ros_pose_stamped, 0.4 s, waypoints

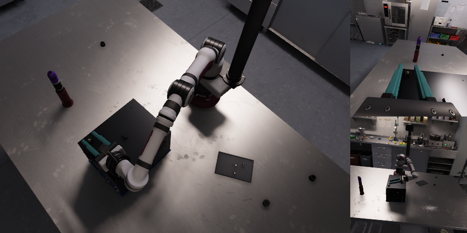R 543 -30 228, 8 -94 -33, -100 -8 1, 31. Camera 618 413 1078, -35 -33 -88, -73 68 4
pose: {position: {x: 0.5432, y: -0.0300, z: 0.2279}, orientation: {x: 0.602, y: -0.551, z: 0.423, w: 0.394}}
gripper: {position: 0.0306}

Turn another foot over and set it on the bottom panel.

pose: {position: {x: 0.5213, y: 0.0120, z: 0.2438}, orientation: {x: 0.602, y: -0.551, z: 0.423, w: 0.394}}
gripper: {position: 0.0431}
